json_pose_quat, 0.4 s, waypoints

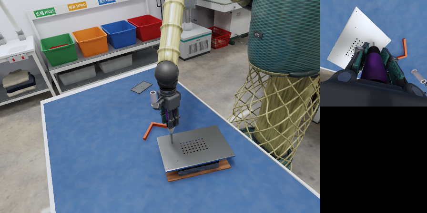R 760 195 237, 0 0 -100, 26 -97 0, 34. Base. Camera 971 819 831, -21 -76 -61, -94 33 -9
{"arm": {"position": [0.760, 0.195, 0.237], "rotation": [0.002, 0.991, 0.132, 0.001], "gripper": 0.034}, "base": [0.000, 0.000, 0.000]}

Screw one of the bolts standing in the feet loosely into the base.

{"arm": {"position": [0.760, 0.196, 0.241], "rotation": [0.001, 0.991, 0.132, 0.000], "gripper": 0.025}}
